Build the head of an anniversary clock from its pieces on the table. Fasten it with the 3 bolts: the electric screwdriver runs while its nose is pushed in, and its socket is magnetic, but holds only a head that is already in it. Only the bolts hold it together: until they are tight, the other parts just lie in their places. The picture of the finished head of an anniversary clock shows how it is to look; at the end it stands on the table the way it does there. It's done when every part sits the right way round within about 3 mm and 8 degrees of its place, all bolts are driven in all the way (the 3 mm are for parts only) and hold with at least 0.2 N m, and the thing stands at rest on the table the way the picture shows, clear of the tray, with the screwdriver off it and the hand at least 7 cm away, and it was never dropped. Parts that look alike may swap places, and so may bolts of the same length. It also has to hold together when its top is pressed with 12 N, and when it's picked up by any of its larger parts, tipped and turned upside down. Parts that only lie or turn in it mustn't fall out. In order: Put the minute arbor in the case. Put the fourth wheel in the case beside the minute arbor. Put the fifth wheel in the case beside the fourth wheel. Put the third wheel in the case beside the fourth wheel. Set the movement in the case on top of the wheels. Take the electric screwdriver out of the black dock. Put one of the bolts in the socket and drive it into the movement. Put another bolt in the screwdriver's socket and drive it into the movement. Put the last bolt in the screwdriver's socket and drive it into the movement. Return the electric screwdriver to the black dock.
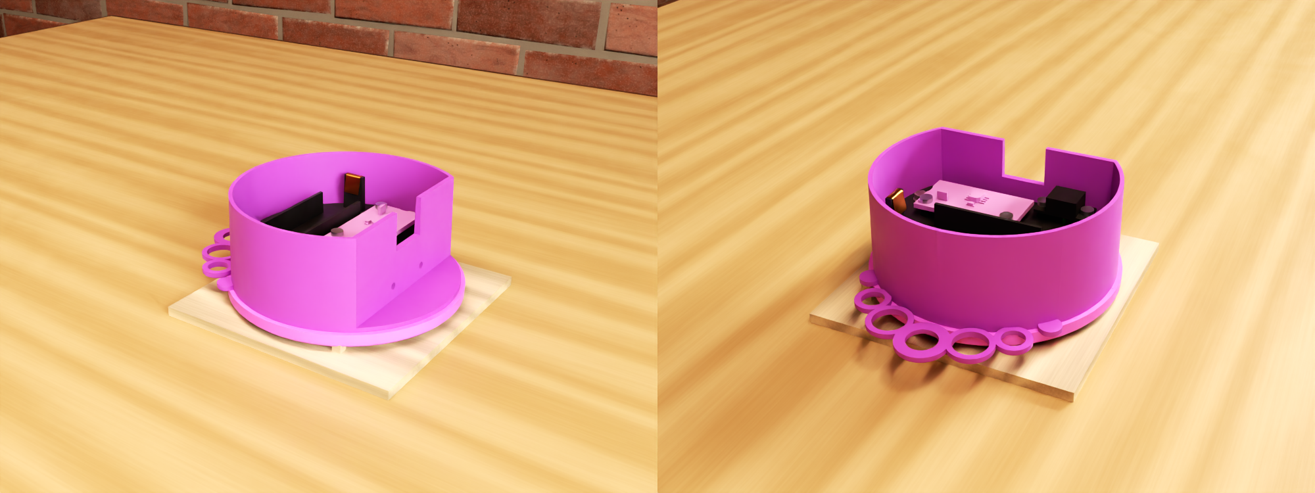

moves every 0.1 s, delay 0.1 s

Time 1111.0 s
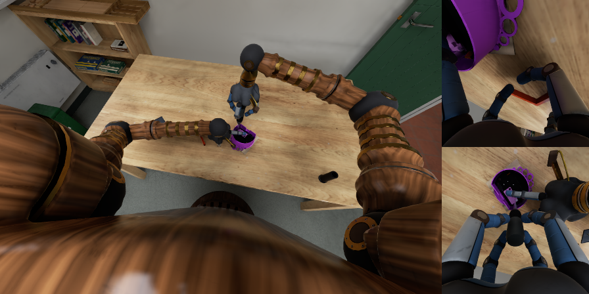C565 R526649371499600500411499545040t500470679i531500679m500530679r470500678e618589324 L497695365500591542499542409016t500518663i653500650m500482663r354500657e394630326

Li504500494
Li503500494
hold
hold
Li503500495
Li503500495
Li503500495
Li504500494
Li504500494
Li504500494
Li503500494
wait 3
Li503501494
Li503501494
Li503501494
hold
Rt500503500i496500500m500497500r502500500
Rt500505500i494500500m500495500r504500500
Rt500505500i494500500
Rt500501500i494500499m500498500r504500500 Li503500494
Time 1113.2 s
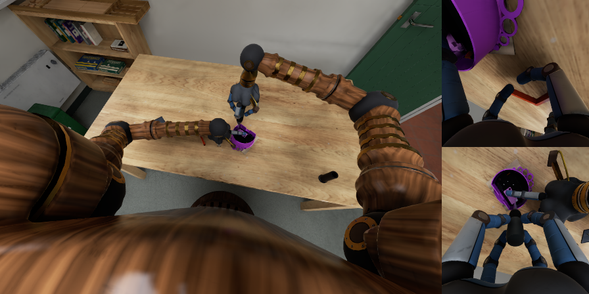C565 R526649371499600500411499545035t500473679i527500679m500528679r472500679e618589324 L497695365500591542499542409016t500518663i653500651m500482663r354500657e394630326

Rt500505497i492500496m500493496r506500497 Li503500494
Rt500513493i481500490m500481490r518500491 Li503500494
Rt500521488i471500482m500471483r528500483
Rt500522488i469500481m500469482r530501482 Li503500495
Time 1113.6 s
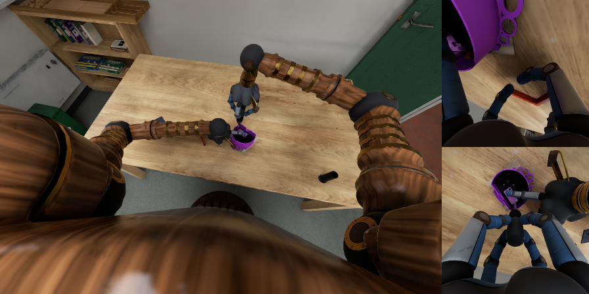C565 R526649371499600500411499545032t500475678i525500679m500526678r473499678e618590324 L497695365500591542499542409016t500518663i653500651m500482663r354500657e394630326

Rt500521488i470500481m501470482 Li503500495
Li503500494
Ri471499482 Li504500494
Li504500494
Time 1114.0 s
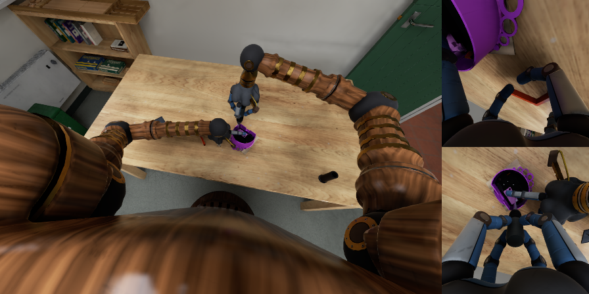C565 R526650371499600500411499545031t500476678i524500678m499526678r474499678e618590324 L497695365500591542499542409016t500518663i653500651m500482663r354500657e394630326

Li504500494
Li503500494
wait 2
R500499499
R500500499
R501501499
hold
R500502499t500520489i471498482 Li503500495
R500502499r530502482 Li503500495
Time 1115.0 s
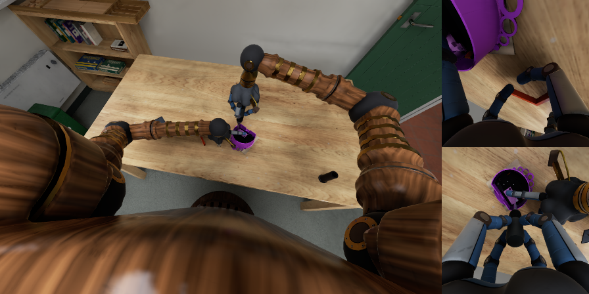C564 R526650371499600500411499545031t500476678i524500678m499526678r474499678e619590324 L497695365500591542499542409016t500518663i653500651m500482663r354500657e394630326

R500502499 Li503500495
R500502499 Li504500494
Ri470506482m494470483r528495483 Li504500494
Ri472511483m488472483r527488484 Li504500494
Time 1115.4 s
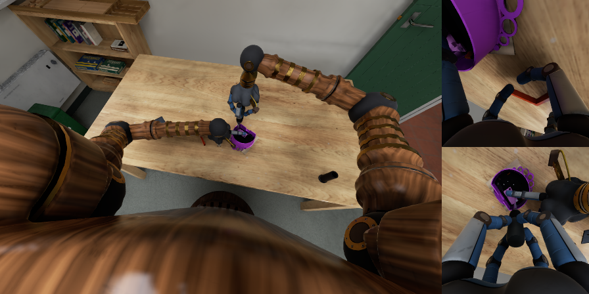C564 R526650371499600500411499545029t500476678i523492677m509524677r476508677e618590324 L497695365500591542499542409016t500518663i653500651m500482663r354500657e394630326

Ri473515484m485473484r527485484 Li504500494
Ri474516484m484473484r527483484 Li503500494
Ri474517484m484473484r527482483
Rr531486481
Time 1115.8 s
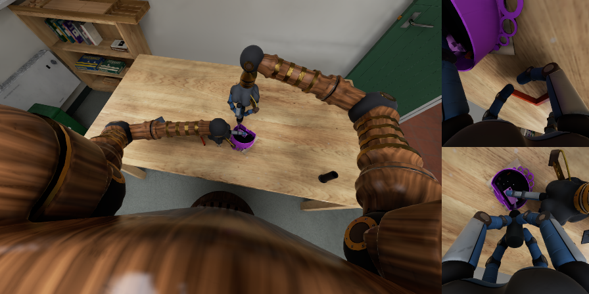C564 R526650371499600500411499545030t500475678i521495677m501524677r472504678e618590324 L497695365500591542499542409016t500518663i653500651m500482663r354500657e394630326

Ri477512486m495472483 Li503501494
Rt500521488i480507487m499472483r535492480
Ri483502489m502472483r536495479 Li503501494
Ri483501490m503472483r537496479
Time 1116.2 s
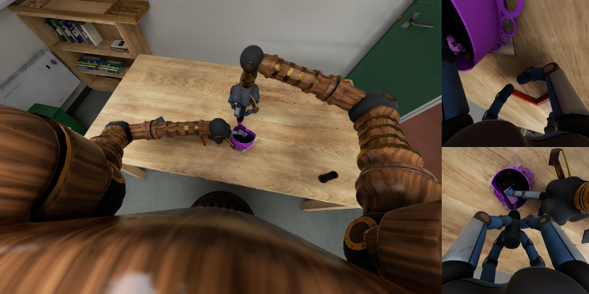C564 R526650371499600501411499545029t500475678i517503675m494524677r468498679e618590324 L497695365500591542499542409016t500518663i653500651m500482663r354500657e394630326

Rt499521488 Li503500495
Rt499521488i484501490r537496479 Li503500495
Rt499521488 Li503500494
Rt499521488i484500490r537497479
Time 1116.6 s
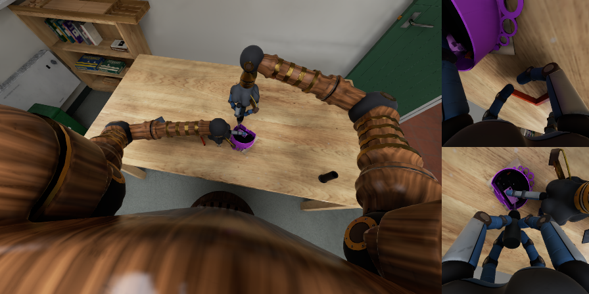C564 R526650371499600501411499546029t500475678i518502676m495524677r468498679e618590324 L497695365500591542499542409016t500518663i653500651m500482663r354500657e394630326

Rt499521488
Rt498521488
Rt498521488i484500491m501472484
Rt498521488
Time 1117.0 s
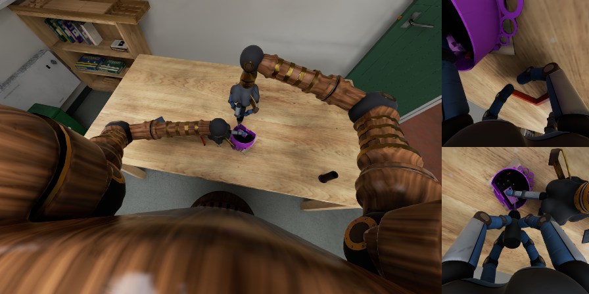C564 R526650371499600501411499546030t500475678i518502676m496524677r469499679e618590324 L497695365500591542499542409016t500518663i653500651m500482663r354500657e394630326

Rt498521487
Rt498521487i485499491r537496478
Rt498521488i485499492m501473484
Rt498522487r537497478
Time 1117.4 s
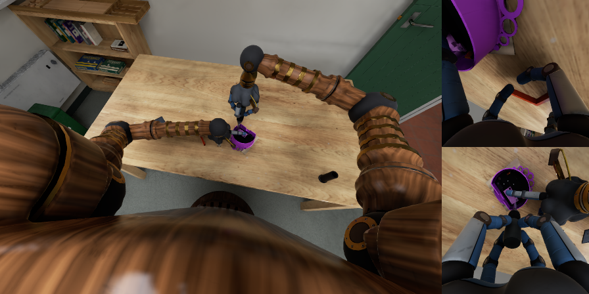C564 R526650371499600501411499546030t500475678i519501676m497524678r469499679e618590324 L497695365500591542499542409016t500518663i653500651m500482663r354500657e394630326

Rt498522487i485500492 Li504500494
Rt497522487 Li504500494
Rt497522487i486501492r537495478 Li504500494
Rt497522487 Li504500494
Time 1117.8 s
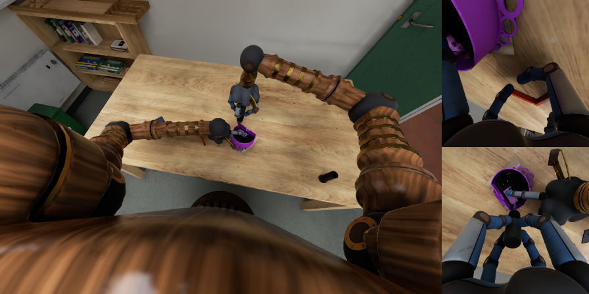C564 R526650371499600500411499546030t500475678i519500676m498524678r470501678e618590324 L497695365500591542499542409016t500518663i653500651m500482663r354500657e394630326

Rt497522487i486501493 Li503500494
Rt497522487
Rt497522487i487501493
Rt497522487
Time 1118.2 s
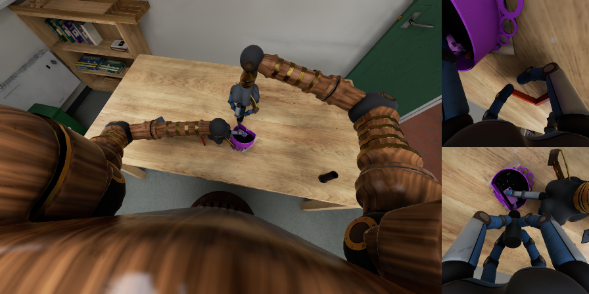C564 R526650371499600500411499546030t500475678i520500676m499524678r470501678e618590324 L497695365500591542499542409016t500518663i653500650m500482663r354500657e394630326

Rt497522487i487501494
Rt497522487m498474485r536494478
Rt497522487 Li503500495
Rt497522487i487502494m497474485r536493478 Li503500495
